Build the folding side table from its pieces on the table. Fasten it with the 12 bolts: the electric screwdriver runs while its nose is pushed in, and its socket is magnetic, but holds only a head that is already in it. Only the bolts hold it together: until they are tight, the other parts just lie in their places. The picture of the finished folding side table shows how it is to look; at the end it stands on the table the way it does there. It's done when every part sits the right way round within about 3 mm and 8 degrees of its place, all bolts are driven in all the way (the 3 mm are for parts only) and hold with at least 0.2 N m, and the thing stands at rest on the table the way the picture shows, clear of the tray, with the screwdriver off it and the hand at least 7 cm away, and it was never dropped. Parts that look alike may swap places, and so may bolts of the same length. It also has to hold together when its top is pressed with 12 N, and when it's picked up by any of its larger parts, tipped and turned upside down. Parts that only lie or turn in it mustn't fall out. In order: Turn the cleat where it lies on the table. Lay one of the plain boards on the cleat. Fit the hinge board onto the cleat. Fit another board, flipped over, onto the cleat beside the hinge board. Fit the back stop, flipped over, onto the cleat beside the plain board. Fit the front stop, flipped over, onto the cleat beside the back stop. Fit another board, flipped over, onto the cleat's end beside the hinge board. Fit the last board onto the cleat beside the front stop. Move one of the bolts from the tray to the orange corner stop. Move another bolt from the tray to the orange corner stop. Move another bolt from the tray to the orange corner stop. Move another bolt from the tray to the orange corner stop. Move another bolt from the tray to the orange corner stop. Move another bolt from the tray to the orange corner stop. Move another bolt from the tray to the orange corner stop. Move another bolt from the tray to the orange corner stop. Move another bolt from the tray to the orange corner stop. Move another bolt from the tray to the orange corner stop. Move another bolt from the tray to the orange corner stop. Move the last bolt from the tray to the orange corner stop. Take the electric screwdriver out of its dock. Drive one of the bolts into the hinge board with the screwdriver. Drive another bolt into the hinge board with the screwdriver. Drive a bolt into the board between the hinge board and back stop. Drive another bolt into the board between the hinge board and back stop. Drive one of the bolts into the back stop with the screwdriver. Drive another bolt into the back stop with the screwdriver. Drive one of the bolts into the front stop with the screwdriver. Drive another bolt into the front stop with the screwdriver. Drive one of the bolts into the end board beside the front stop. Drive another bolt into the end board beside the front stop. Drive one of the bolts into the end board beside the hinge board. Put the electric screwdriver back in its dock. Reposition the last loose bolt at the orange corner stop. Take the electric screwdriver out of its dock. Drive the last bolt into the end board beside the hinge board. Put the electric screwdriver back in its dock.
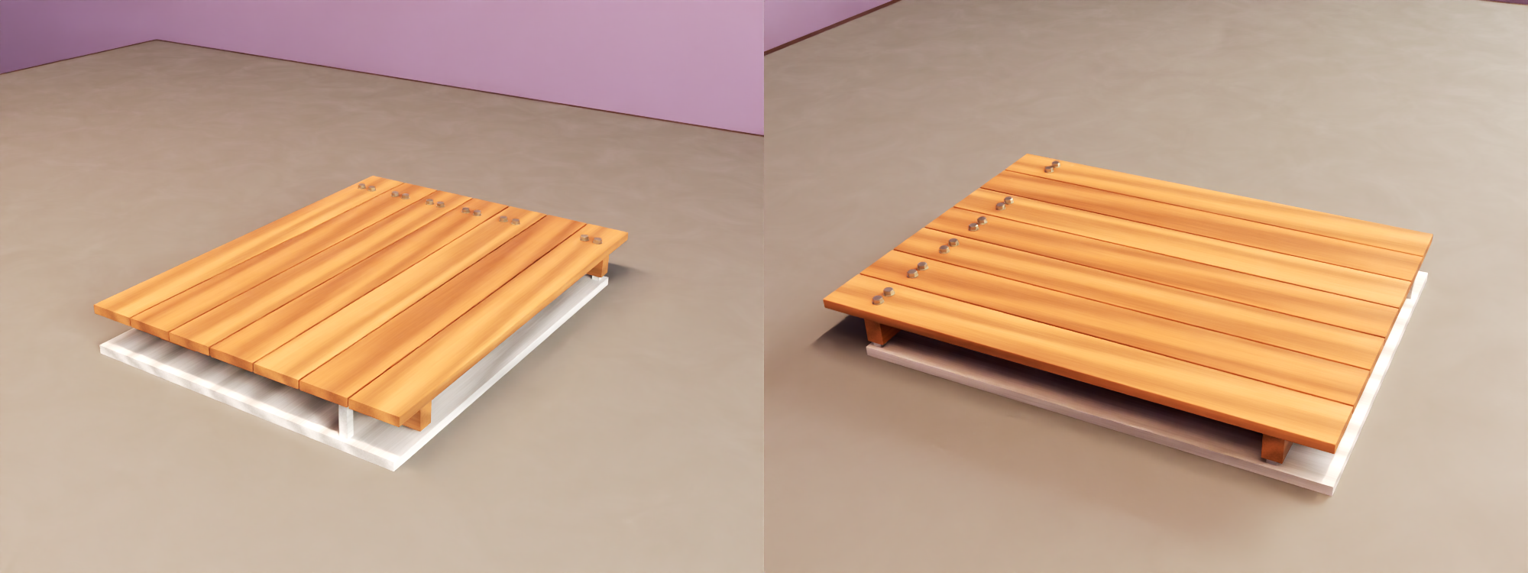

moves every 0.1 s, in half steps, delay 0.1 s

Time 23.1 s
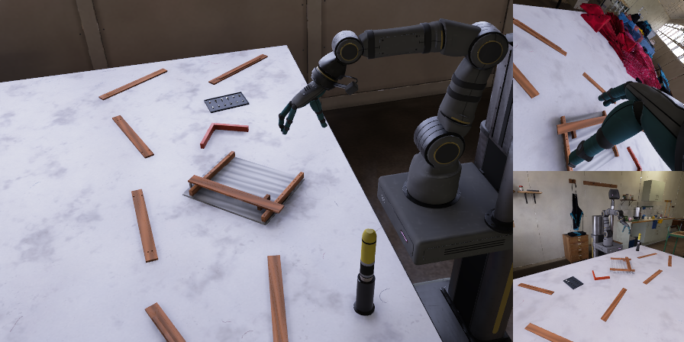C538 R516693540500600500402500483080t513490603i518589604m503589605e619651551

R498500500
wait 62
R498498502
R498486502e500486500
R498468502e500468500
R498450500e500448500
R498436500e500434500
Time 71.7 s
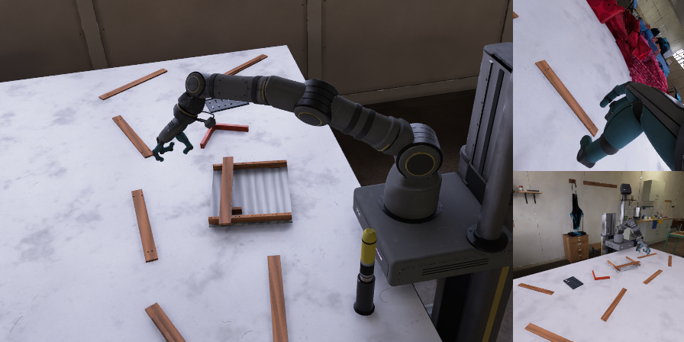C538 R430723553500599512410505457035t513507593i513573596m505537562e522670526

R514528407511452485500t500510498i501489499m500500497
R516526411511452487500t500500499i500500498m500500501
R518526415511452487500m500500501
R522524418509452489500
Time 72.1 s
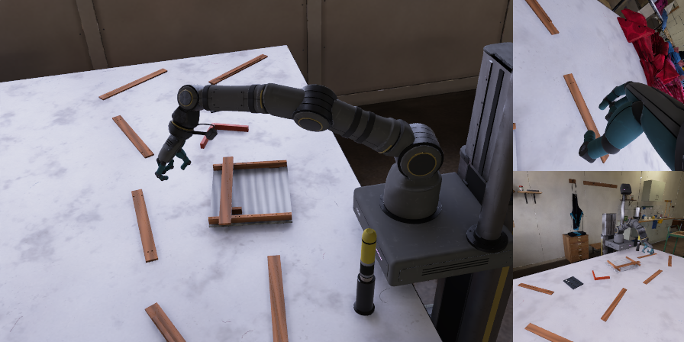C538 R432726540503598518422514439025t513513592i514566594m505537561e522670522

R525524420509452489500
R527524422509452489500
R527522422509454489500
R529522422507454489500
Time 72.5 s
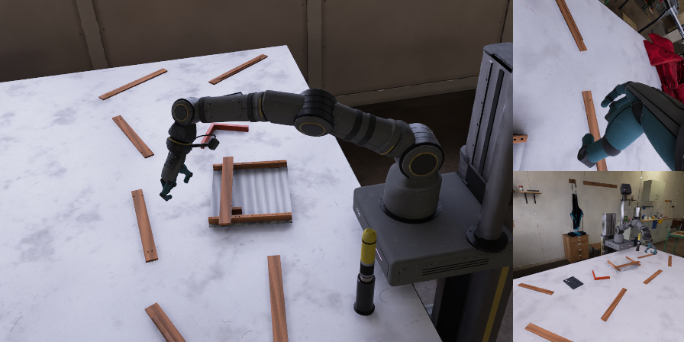C538 R436730528503597524441521422032t513509591i513570592m505537562e521670518

R529520424507454489500e500508464
R531520426507452489500
R531520426507452489500
R531518428507452489500
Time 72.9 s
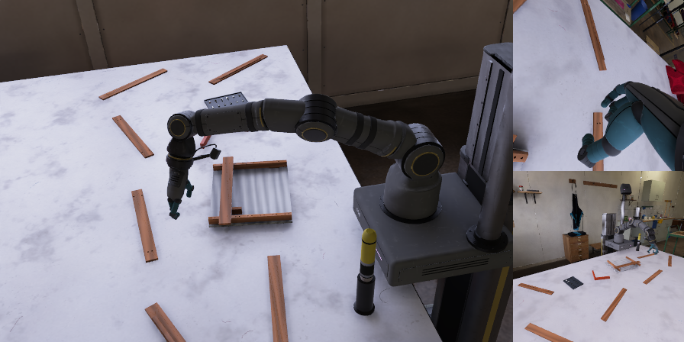C538 R440734516502596529464528411032t513509591i513571592m505537562e521671513

R533518430505452490500
R535516431505452490500
R538516433505452490500
R538514435505452492500
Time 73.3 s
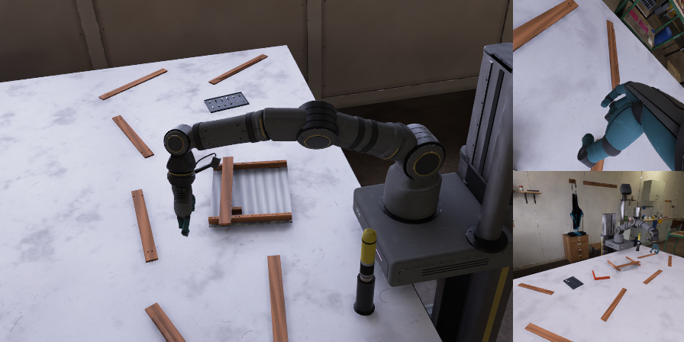C538 R445737505499595532489532406032t513509591i513571592m505537562e522672508

R538514435505452492500
R540512437503452492500
R540510437503452490500
R540510439503452490500
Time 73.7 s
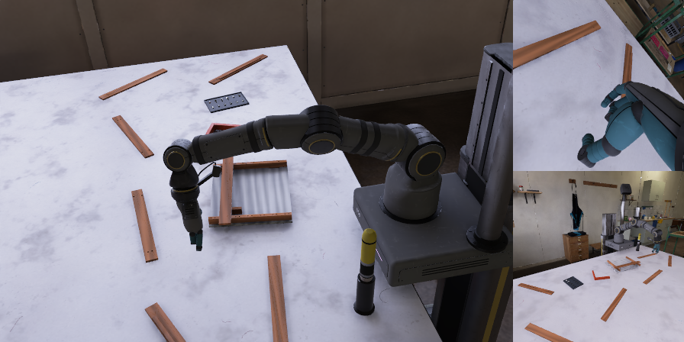C538 R450739495495594534515535407032t513509591i513571592m505537562e523672503

R540508441503452490500
R542508443503452490500
R542508445503452490500
R544508445503452490500
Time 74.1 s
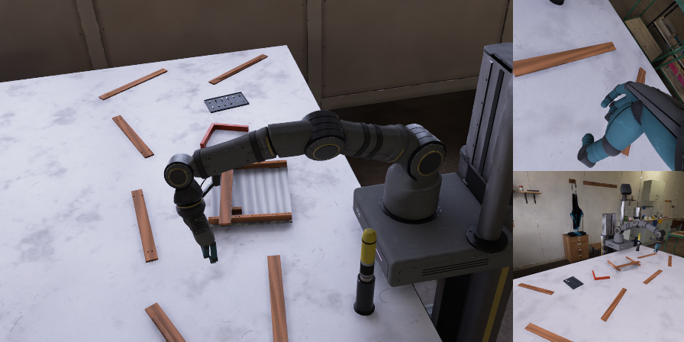C538 R456740486491593534540535415032t513509591i513571592m505537562e524673499

R544508447501452490500e514502463
R546506447501452490500
R547504449501452490500
R547504451501452490500
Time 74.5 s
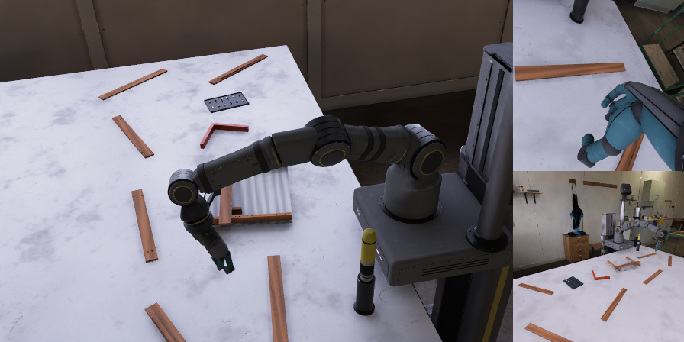C538 R464742476486594532564533431032t513509591i513571592m505537562e526673492

R545504453501452490500
R547504455501452490500
R549504455501452490500
R551504456501452488500
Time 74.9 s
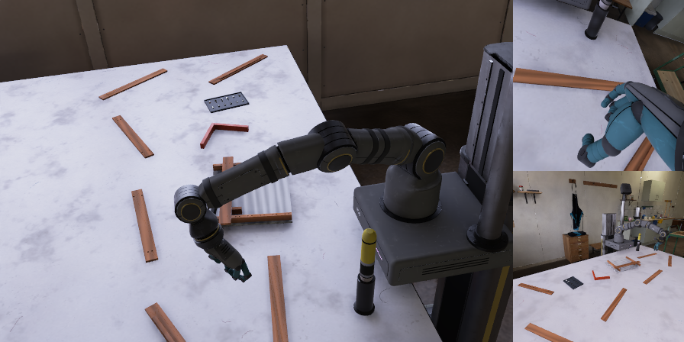C538 R471743469483594529581530450032t513509591i513571592m505537562e528673487

R551502456501450488500
R553502458501450488500
R551502460501450488500
R553500460501450486500
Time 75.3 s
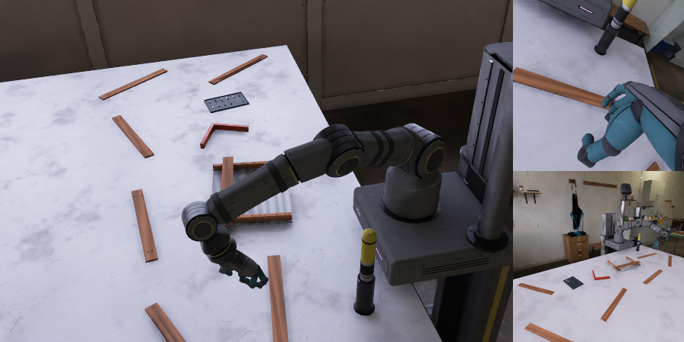C538 R477743463482595525592525471032t513509591i513571592m505537562e530673484

R552500462501450486500
R552498464501452486500
R554498464501452486500
R554496464501452486500
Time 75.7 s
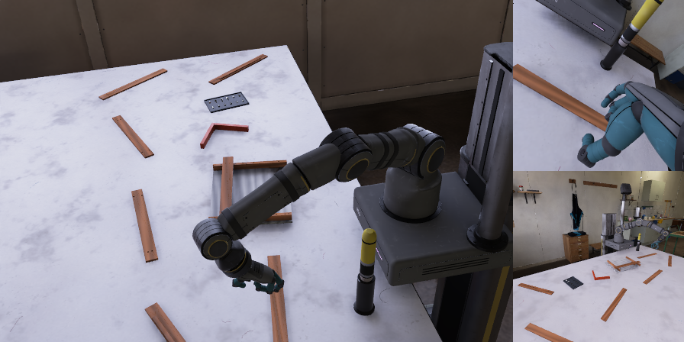C538 R485743456483596521598519496032t513509591i513571592m505537562e534673480

R552496466501452486500
R552496466501452484500e526508470
R552496468503452484500
R552496470503452484500
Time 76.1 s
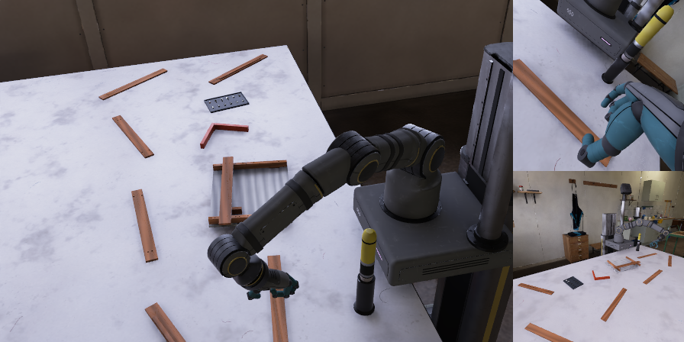C538 R495743450485597517596510525032t513509591i513571592m505537562e538673475

R550494473503454484500
R545496477501460486500
R535496482501468490500
R525498486501478492500
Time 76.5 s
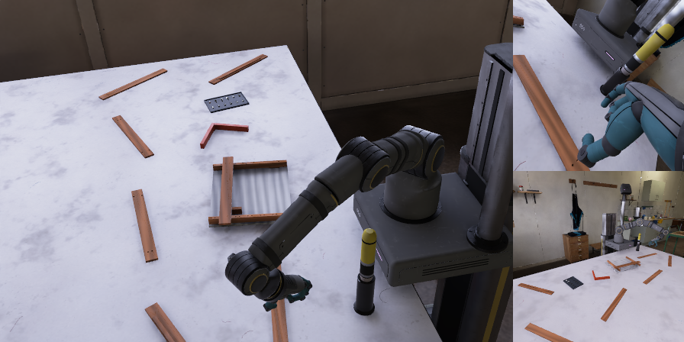C538 R502743445490598515588502547032t513509591i513571592m505537562e542674472

hold
R506498498500496498500
hold
hold
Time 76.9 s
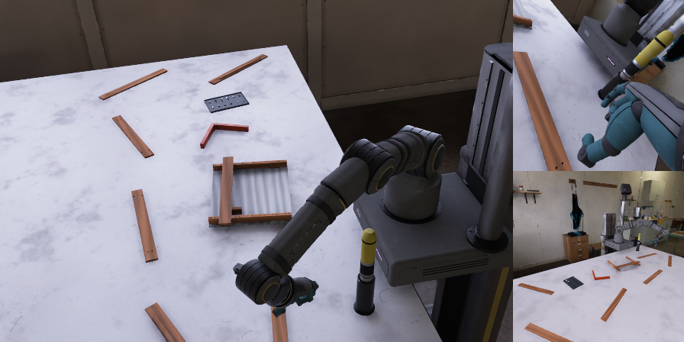C538 R505742443491598515585500553032t513509591i513571592m505537562e543674471

hold
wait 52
R498500504t500501499i500498499
R497504508500504500500t500503500i500497500
R493510517502510500500t500506500i501493499m500500498
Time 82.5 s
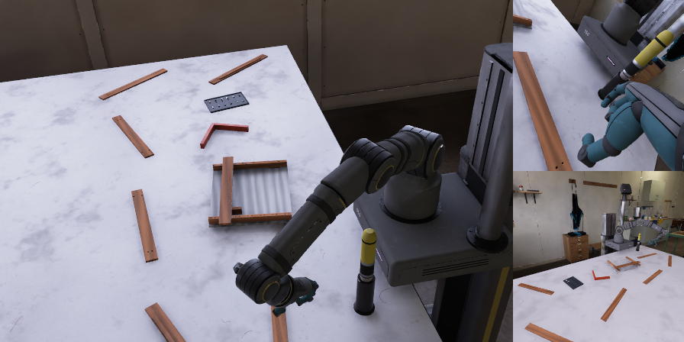C538 R505742444491598515585500553031t513509591i513569592m505537562e543674471

R486522531502520502500t500510499i501491498m500500497
R481532543504528502500t500499500i500502500m500500501
R476544554506536502500
R472550560506540502500
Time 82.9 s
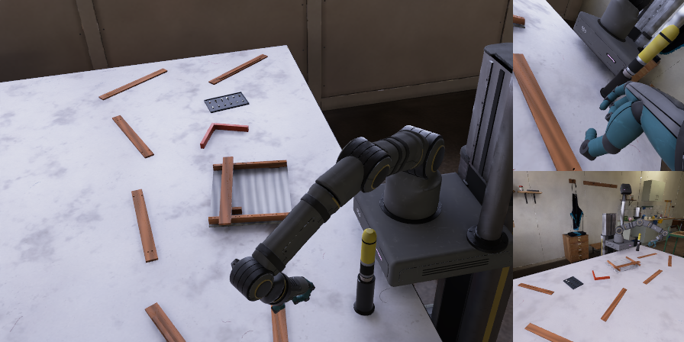C538 R502747449492598518591500542026t513513591i513567591m505537562e540674473

R472554562506542502500i499502500
R472554564506542502500
R472554564506542502500
R472552562506540502500
